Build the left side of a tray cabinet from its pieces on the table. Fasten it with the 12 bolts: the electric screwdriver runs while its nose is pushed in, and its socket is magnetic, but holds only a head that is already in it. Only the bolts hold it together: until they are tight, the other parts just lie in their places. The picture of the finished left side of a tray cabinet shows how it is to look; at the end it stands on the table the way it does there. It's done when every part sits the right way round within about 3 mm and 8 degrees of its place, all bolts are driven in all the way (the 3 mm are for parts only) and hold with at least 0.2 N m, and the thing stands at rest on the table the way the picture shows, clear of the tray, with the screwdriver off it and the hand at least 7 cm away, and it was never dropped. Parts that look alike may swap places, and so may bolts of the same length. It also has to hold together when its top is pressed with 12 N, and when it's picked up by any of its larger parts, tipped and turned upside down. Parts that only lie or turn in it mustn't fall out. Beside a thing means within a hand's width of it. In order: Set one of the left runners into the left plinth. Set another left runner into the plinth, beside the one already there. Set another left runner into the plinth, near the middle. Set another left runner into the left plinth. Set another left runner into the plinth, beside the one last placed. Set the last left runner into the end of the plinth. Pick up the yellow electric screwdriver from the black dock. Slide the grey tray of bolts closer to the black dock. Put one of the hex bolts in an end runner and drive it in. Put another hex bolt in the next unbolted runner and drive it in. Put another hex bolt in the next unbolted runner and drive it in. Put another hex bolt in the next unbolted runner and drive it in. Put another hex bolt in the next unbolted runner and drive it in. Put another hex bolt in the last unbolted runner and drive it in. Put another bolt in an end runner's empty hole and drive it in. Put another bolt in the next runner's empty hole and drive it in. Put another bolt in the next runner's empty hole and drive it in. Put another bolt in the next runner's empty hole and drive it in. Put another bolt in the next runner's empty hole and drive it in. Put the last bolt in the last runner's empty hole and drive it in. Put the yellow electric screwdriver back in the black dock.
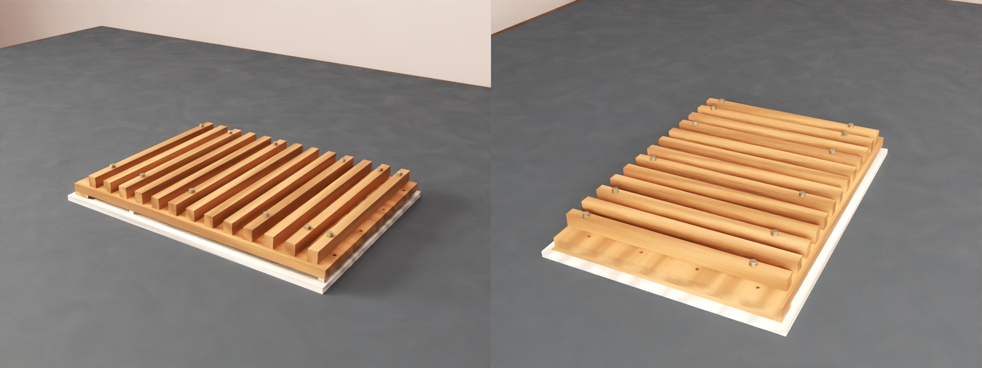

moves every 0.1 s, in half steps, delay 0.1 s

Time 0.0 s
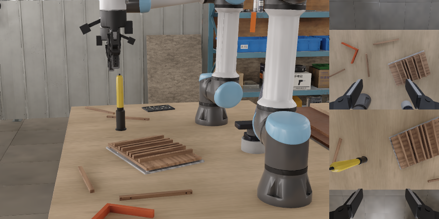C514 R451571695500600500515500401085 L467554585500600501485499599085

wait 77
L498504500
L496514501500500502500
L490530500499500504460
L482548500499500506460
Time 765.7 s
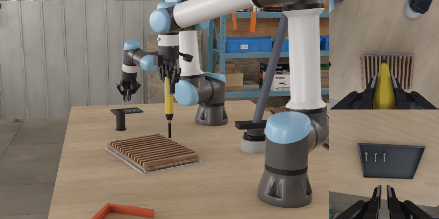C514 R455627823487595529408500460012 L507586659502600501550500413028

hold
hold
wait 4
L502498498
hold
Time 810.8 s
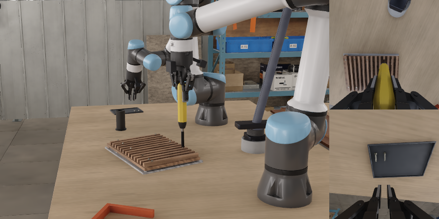C514 R461627826490595529405499469012 L518588639502600502550500413028

hold
hold
hold
hold
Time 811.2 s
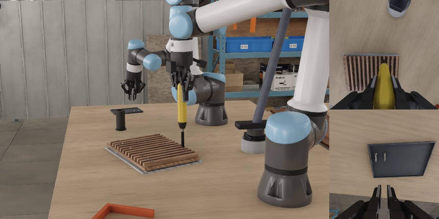C514 R461627826490595529405499469012 L518589639502600502550500413028

hold
L500506500
hold
hold
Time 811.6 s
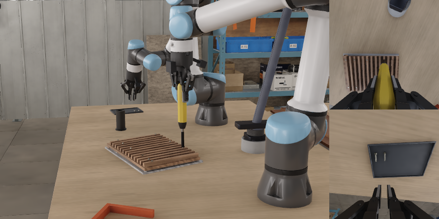C514 R461627826490595529405499469012 L518589639502600502550500413028

hold
L500506498
hold
hold
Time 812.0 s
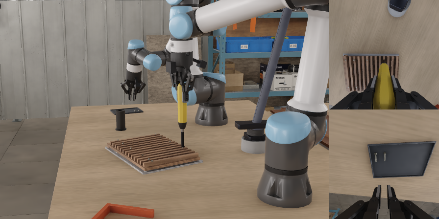C514 R461627826490595529405499469012 L518589639502600502550500413028

L500506500
hold
hold
hold
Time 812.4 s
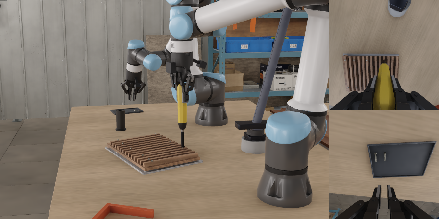C514 R461627826490595529405499469012 L518589639502600502550500413028

hold
hold
L500506500
hold
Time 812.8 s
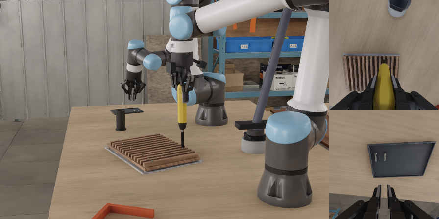C514 R461627826490595529405499469012 L518589639503600502550500413028

hold
hold
hold
L500506498
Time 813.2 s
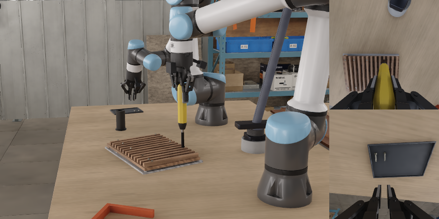C514 R461627826490595529405499469012 L518589639502600501550500413028

hold
hold
hold
hold
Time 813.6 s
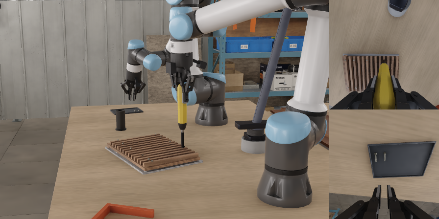C514 R461627826490595529405499469012 L518589639503600502550500413028

L500506500
hold
hold
hold
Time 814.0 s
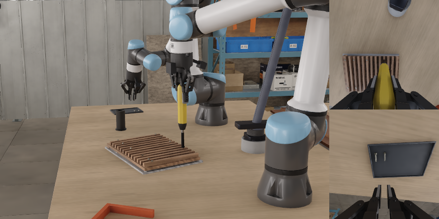C514 R461627826490595529405499469012 L518590639502600502550500413028

hold
hold
hold
L500506500
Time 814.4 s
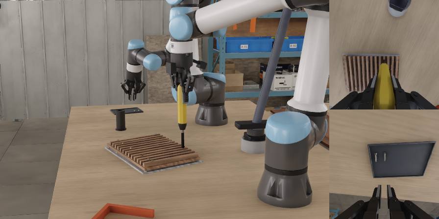C514 R461627826490595529405499469012 L518590639503600502550500413028

hold
hold
hold
L500506498
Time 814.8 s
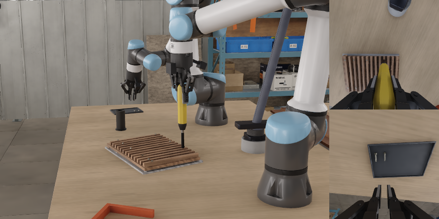C514 R461627826490595529405499469012 L518590639503600501550500413028

hold
hold
hold
L500506500
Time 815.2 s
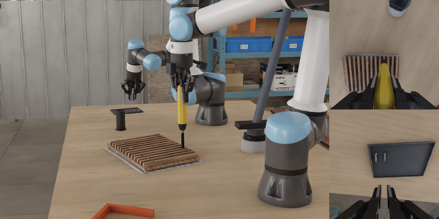C514 R461627826490595529405499469012 L518590639503600502550500413028

hold
hold
hold
hold
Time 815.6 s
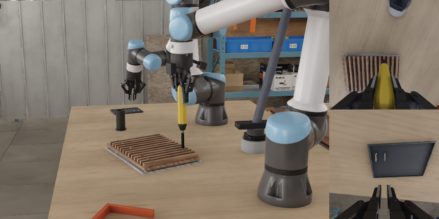C514 R461627826490595529405499469012 L518590639503600502550500413028

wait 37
R500502498502500500500 L500502498
R502502491506500501500 L500480498
R504504481511500504503 L500462498
R508510466520500506503 L500460500
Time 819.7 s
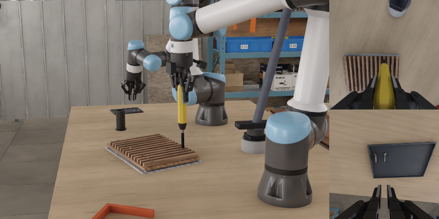C514 R461627825490594531405500469012 L518588639502600502550500413028

R512518455528500509495 L498470498
R515522450533500510500 L496482491
R514522455533500510500 L493490477
R511522463524500508500 L488488458
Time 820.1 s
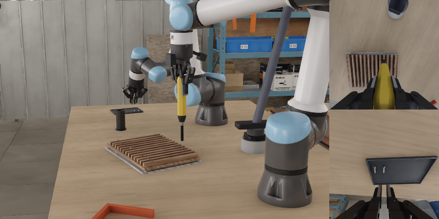C514 R464630816484586548405500469010 L518582638502600501550500413028

R507520474515500505500 L482482440
R502514489509502502500 L477476423
R501510496 L473472412
R500506498 L471470406498502500500
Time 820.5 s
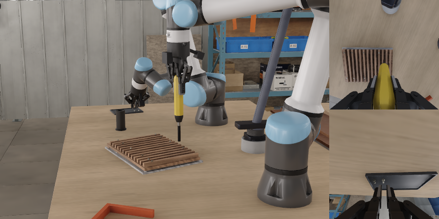C514 R465634811481579559405500469010 L514579626502600502550501413028

L470470410
L474474419
L481478432
L486484450
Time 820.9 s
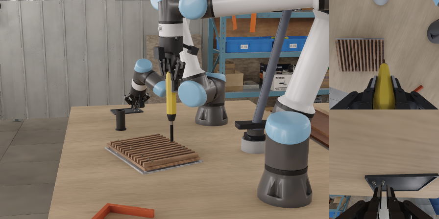C514 R465635810481579559405500469010 L508573607502600502549501413028

L490490467
L495494485498500502500
hold
hold
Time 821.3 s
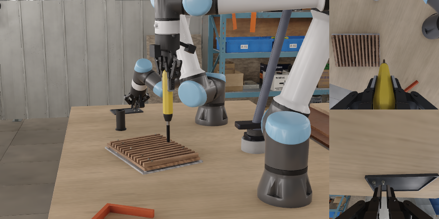C514 R465635810481579559405500469010 L506571599501600502549501413028

hold
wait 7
R500500502
hold
R502500502
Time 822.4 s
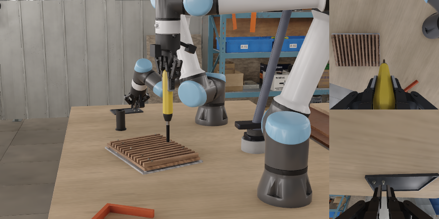C514 R465635811481579559405500469010 L506571599501600501549501413028

R502500502
hold
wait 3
R500502500
R500504500
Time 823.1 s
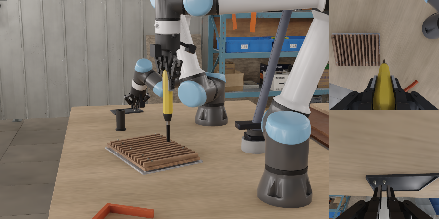C514 R466635811481579559405500469010 L506571599501600501549501413028

R500506500
R500506500
R500506500
R500506500
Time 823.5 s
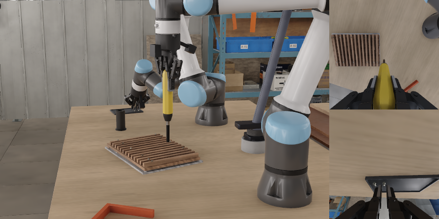C514 R466636811481579559405500469010 L506571599501600501549501413028

R500506500
R500506500
R500504500
R500506500
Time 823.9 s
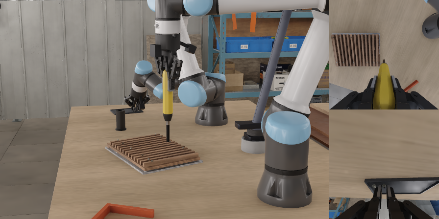C514 R466637811481579559405500469010 L506571599501600501549501413028

hold
R500508500
R500506500
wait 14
R500506500498500498496
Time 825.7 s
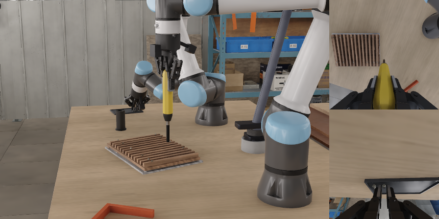C514 R466637811481578559405500469010 L506571599501600501549501413028

hold
R500506500500498500500
hold
hold
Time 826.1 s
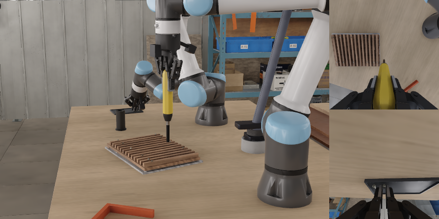C514 R466637811481578559405500469006 L506571599501600501549501413028

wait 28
R500504500 L499498496500498500500
R500496500 L497498486500494500500
R502488498 L494498471500488500500
R504476489499498496500 L488498451500480500500
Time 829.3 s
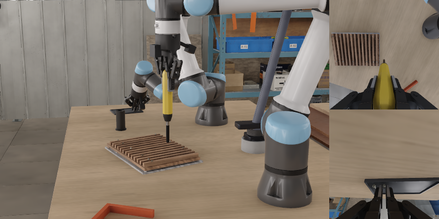C514 R466637811481578559405500469006 L505571597501600501551501414028

R507470474500496492500 L485496432498472498500
R515470452499492486500 L483496414498466498500
R523476432500488480500 L483496403498460500500
R528484415499486474500 L480498398498458500500
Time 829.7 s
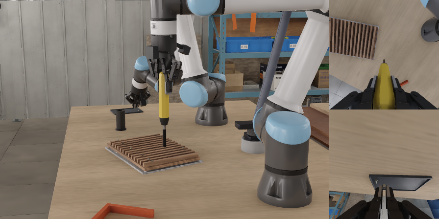C514 R468632805483580558406506465006 L502571583501600501567500426028

R530488402498482470500 L478498396498458500500
R533490396498480468500 L478498396498456500500
R533492398498482468500 L479496404498460500500
R531494398496482468500 L482496416498466500500
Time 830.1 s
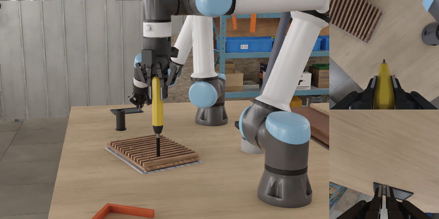C514 R474629784492582557415524453006 L498571561500600502587500451028

R531494398494480469500 L485494432498472500500
R531494398492480469500 L489496453498480500500
R532494394492480469500 L492498471498488500500
R533496396492482469500
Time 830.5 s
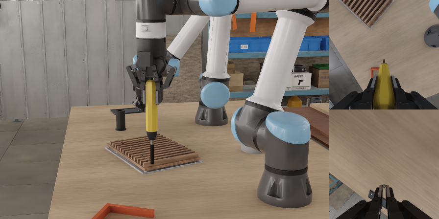C514 R481627762503584555431541441006 L494570545500600501596500471028

R532498394492482467500 L500496498500498500500
R532496394490482467500
R532492394490480467500 L500498500
R531492396488480470500
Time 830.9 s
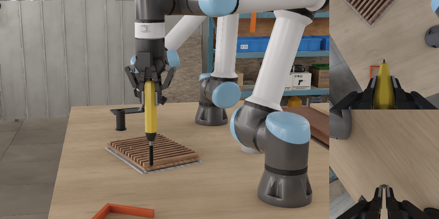C514 R488626739514584552451552430006 L494570544500600501596500474028

R531494396488482470500
R531496398488482470500
R530498394486482468500
R528498395486482468500
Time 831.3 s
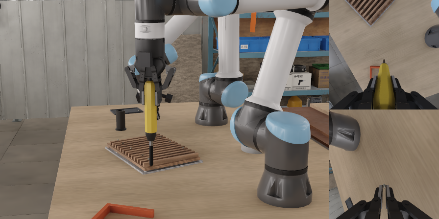C514 R495625716524584549474555420006 L494570544500600501596500474028

R530496394486482468500
R531496396484482471500
R531496396484482471500
R531496396484482471500
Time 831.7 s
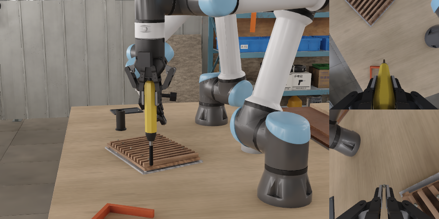C514 R502623693535582546499549413006 L494570544500600501596500474028

R532496394484482471500
R530496392482484471500
R528496391482484471500
R529496388480484471500
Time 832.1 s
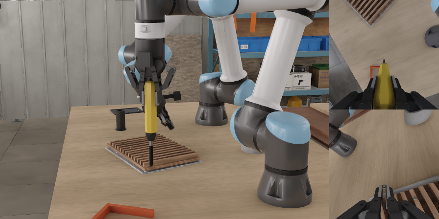C514 R509622671545578543521538410006 L494570544500600501596500474028

R530496392481484473500
R530496394481484473500
R529498399481484473500
R529504407481486475500
